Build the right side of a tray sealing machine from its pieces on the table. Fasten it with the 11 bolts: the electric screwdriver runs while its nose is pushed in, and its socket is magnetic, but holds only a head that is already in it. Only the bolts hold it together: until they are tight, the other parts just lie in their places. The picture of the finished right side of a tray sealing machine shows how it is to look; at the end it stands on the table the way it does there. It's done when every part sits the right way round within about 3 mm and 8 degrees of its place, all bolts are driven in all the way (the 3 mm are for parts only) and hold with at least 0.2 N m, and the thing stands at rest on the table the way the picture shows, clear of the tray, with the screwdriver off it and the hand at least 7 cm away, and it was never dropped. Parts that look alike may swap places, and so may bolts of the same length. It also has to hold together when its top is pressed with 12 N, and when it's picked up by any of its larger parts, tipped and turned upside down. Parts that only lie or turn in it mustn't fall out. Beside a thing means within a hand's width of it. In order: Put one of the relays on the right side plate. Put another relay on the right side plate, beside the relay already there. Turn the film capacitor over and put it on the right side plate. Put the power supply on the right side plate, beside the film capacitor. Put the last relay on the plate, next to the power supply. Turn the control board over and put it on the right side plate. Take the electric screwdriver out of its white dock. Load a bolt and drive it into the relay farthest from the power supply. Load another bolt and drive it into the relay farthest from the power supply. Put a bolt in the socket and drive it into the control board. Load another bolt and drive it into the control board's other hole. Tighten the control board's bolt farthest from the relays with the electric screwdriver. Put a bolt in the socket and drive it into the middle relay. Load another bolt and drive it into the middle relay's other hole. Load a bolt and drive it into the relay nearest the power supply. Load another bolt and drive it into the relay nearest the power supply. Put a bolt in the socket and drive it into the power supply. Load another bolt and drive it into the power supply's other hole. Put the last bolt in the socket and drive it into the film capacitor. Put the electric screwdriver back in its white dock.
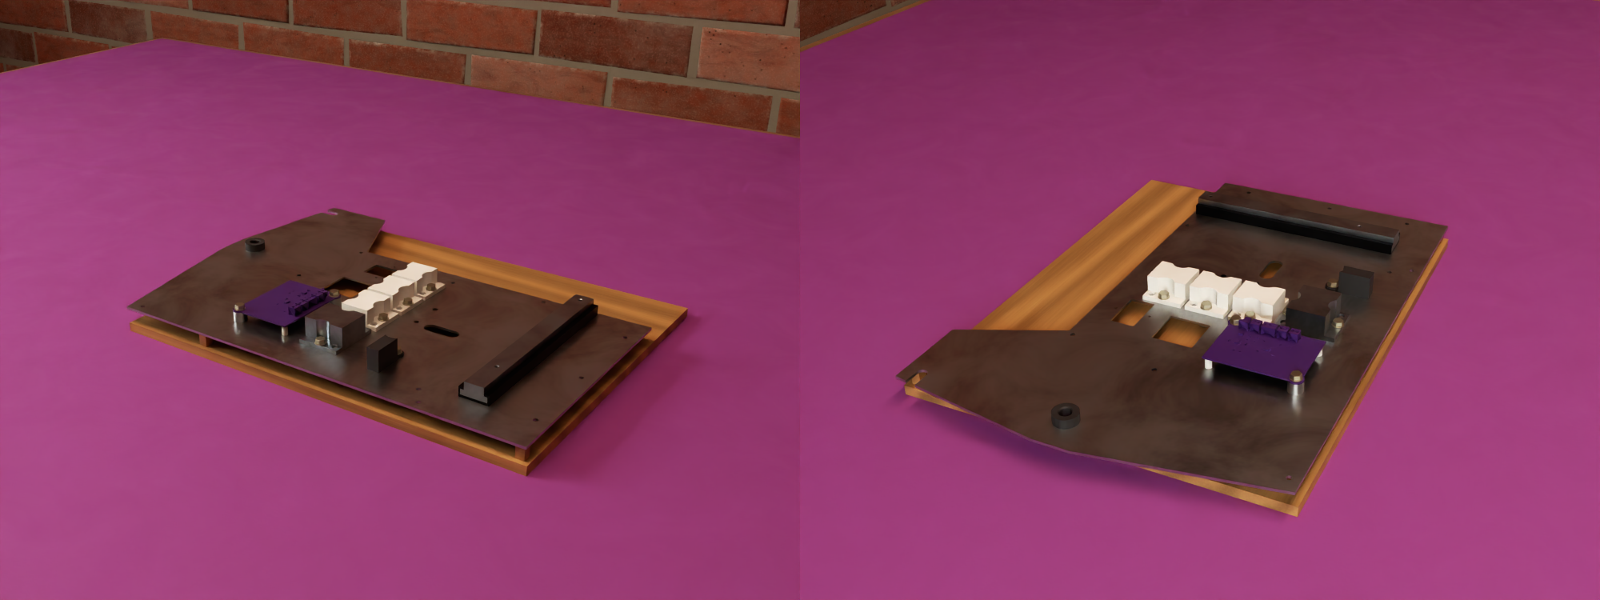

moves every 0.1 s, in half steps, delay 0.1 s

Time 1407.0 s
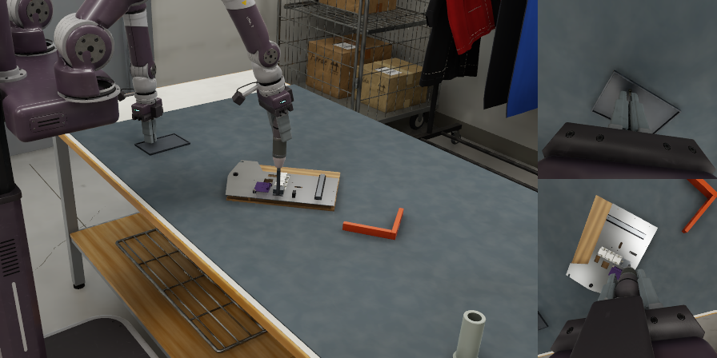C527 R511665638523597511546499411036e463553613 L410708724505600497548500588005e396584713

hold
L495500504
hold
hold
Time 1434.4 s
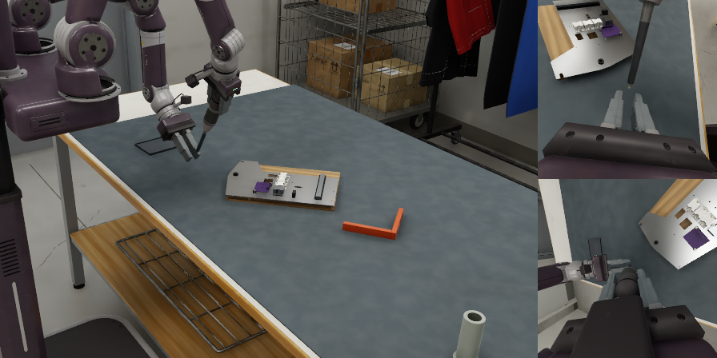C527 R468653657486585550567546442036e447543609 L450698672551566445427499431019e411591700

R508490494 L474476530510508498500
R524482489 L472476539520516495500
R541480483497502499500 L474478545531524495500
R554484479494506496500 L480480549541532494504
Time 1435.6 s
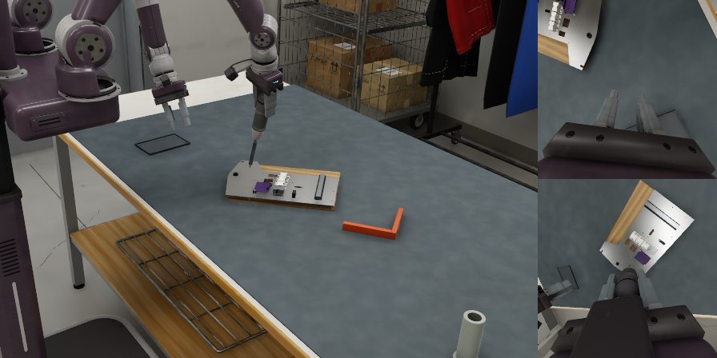C527 R504651645507596527557519420036e459544610 L437685702528593475405531508033e403565703

R575504481484520483500 L480478553535548508500
R569504482484518485500 L481478555532548512500
R551514486488512488500 L482480552530548513500
R529526491494508492500 L482480548527546512500
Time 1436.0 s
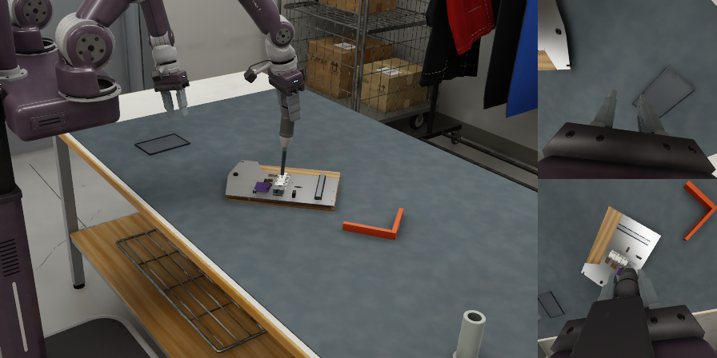C527 R520653641520597513547502412036e464550612 L434681714516598490414519548037e404559704

R511528495497504495500 L483482541523538511500
R501520497 L484486532518530511503
R496510500 L489490523513522509500
L493492514508516507500
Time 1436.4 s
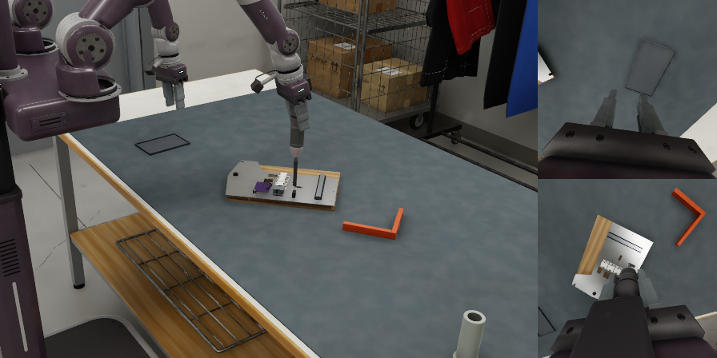C527 R523659641523597510544499410036e466554613 L431677723507600502429503571040e404556704

L496496506
L499498503503502501500
hold
hold
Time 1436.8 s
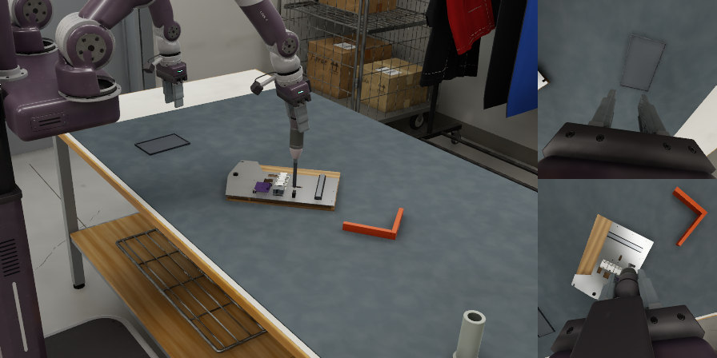C527 R523660641523597510545499410036e466554613 L430677724504600504433500574040e404556703

hold
L497498499
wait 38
R499496498
R501502502
R502506504
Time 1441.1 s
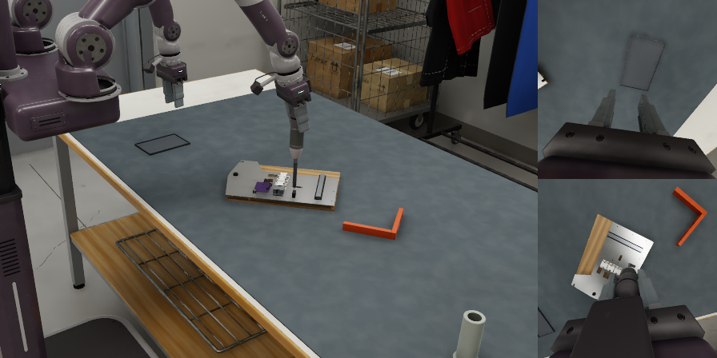C527 R523660641523597510545499410036e466554613 L430677724504600504433500574040e404556703

R501506502
hold
R497498499
hold
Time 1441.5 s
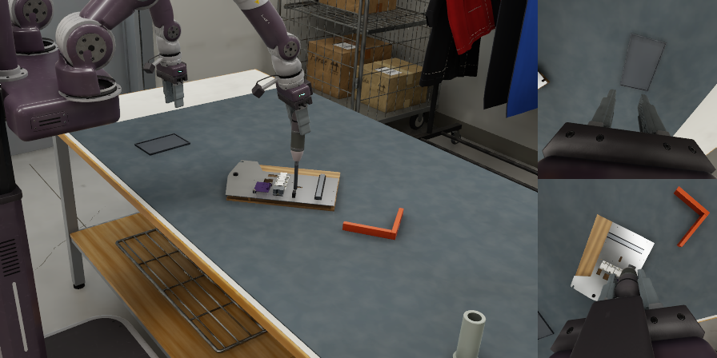C527 R523662641523597510545499410036e467556614 L430677724504600504433500574040e404556703

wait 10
R497496497
hold
hold
R497498499
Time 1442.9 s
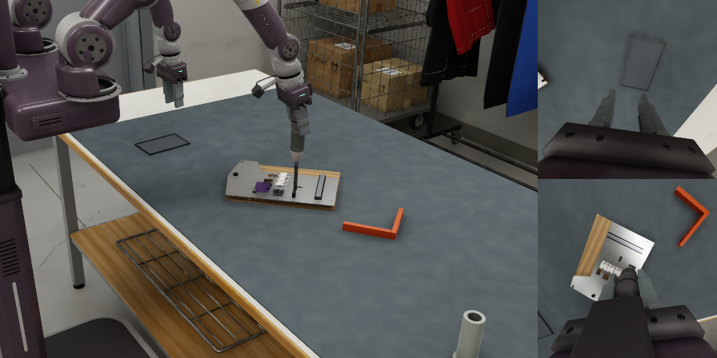C527 R523662641523597510545499410036e467556614 L430677724504600504433500574040e404556703

hold
hold
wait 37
R497496499
R497500499
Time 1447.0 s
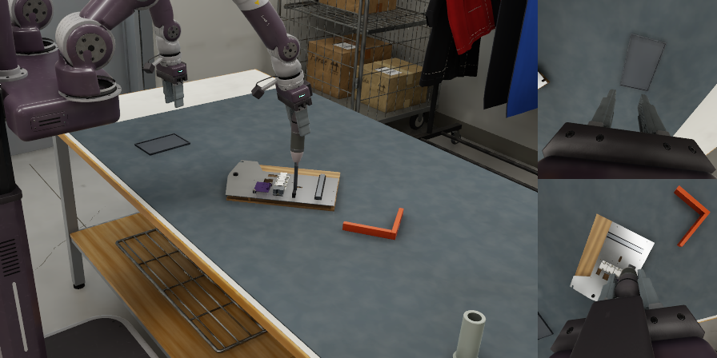C527 R523662641523597510545499410036e467556614 L430677724504600504433500574040e404556703

R496502500
R496502500
R497500499
R497500499
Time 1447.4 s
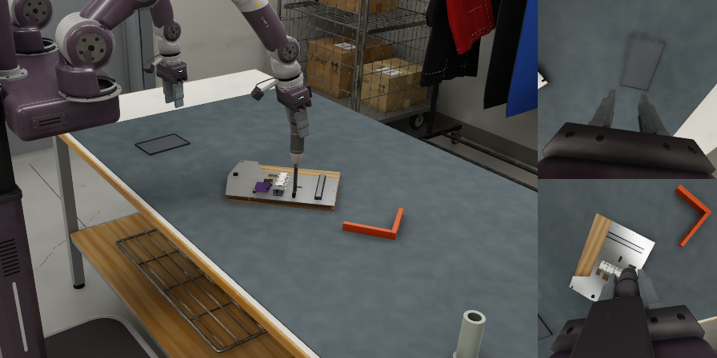C527 R523663641523597510545499410036e467557614 L430677724504600504433500574040e404556703

hold
R497502499
R499504498
R499506498
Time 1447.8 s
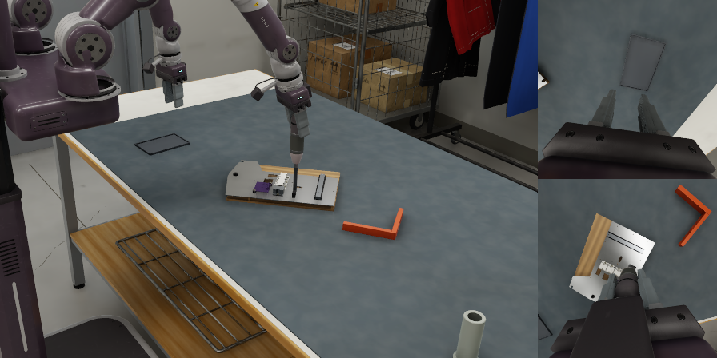C527 R523664641523597510545499410036e467557614 L430677724504600504433500574040e404556703

R497506499
hold
hold
R499504498
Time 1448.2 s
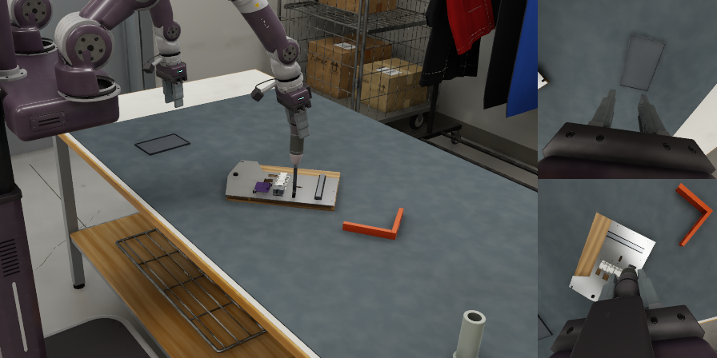C527 R523664641523597511545499410036e467557614 L430677724504600504433500574040e405556703

hold
hold
hold
hold
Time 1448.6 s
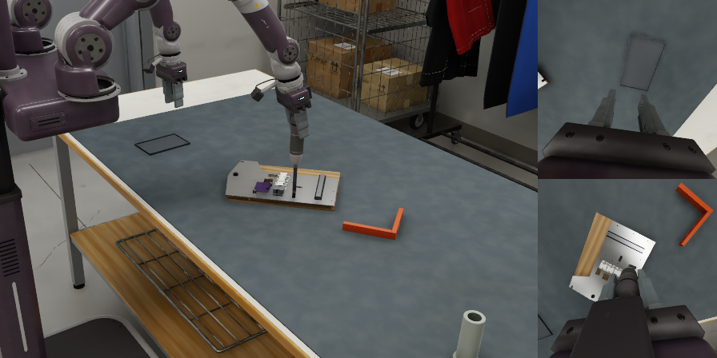C527 R523664641522597511545499410036e467558614 L430677724504600504433500574040e405556703

hold
hold
hold
hold
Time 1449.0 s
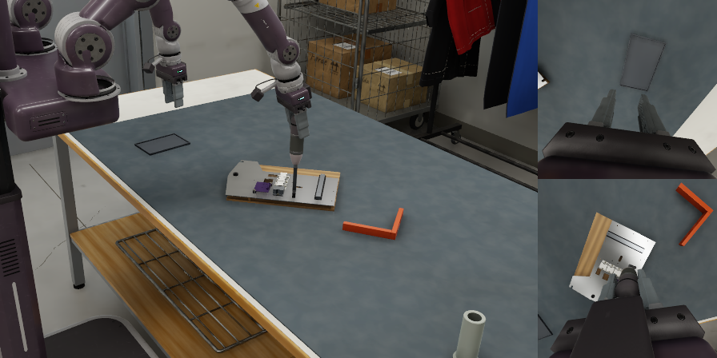C527 R523664641522597511545499410036e467558614 L430677724504600504433500574040e405556703

hold
hold
hold
hold
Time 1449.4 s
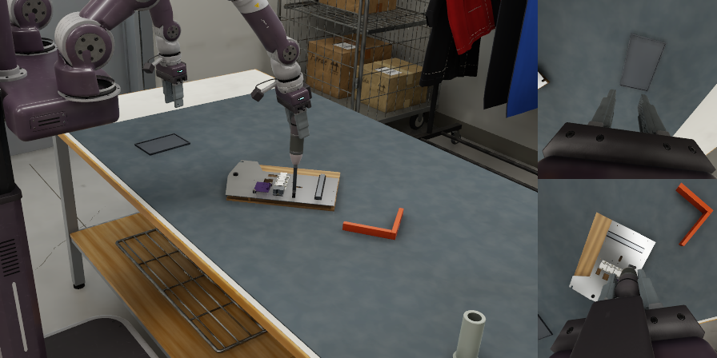C527 R523664641522597511545499410036e467558614 L430677724504600504433500574040e405556703

hold
hold
hold
hold
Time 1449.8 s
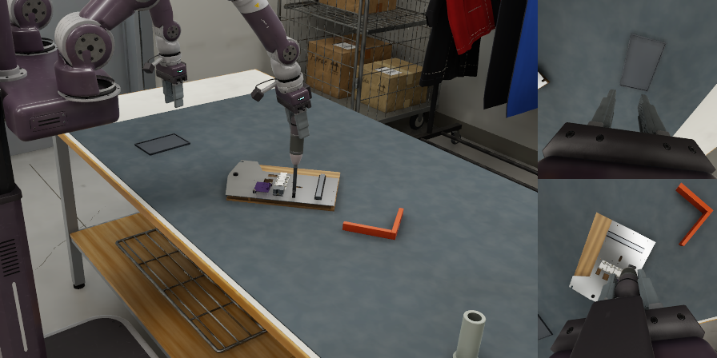C527 R523664641522597511545499410036e467558614 L430677724504600504433500574040e405556703

hold
hold
hold
hold
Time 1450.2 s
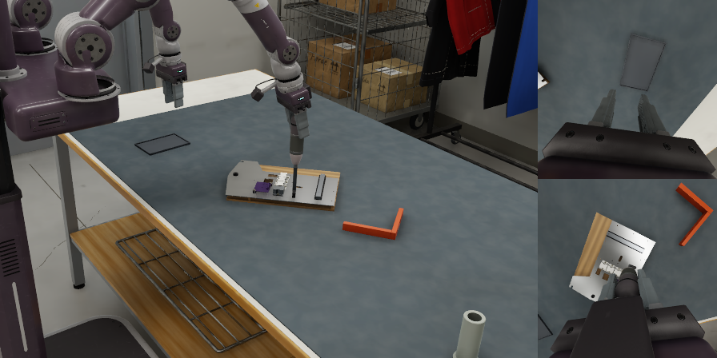C527 R523664641522597511545499410036e467558614 L430677724504600504433500574040e405556703

hold
hold
hold
hold
